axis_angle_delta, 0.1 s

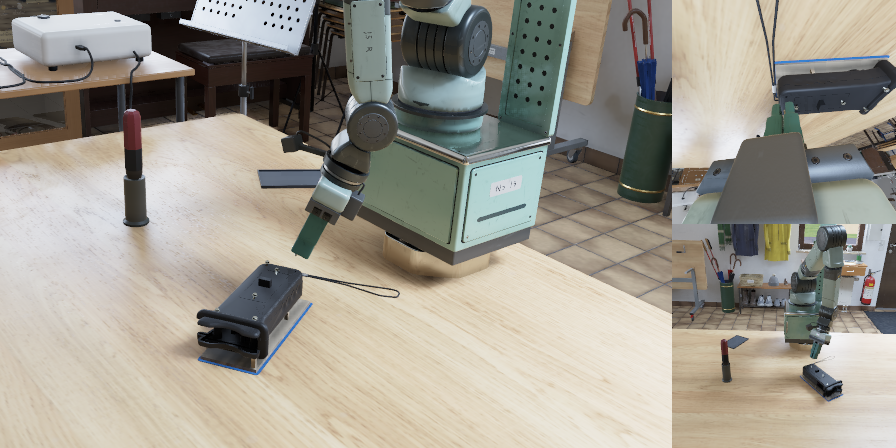R 313 16 860, 28 -27 -92, 74 67 3, 6. Camera 1019 914 1405, -59 -70 -40, -78 63 6

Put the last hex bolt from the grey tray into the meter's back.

position: -0.3 0.8 -1.3; rotation: -0.05 0.11 0.99 4.0; gripper: 0.0
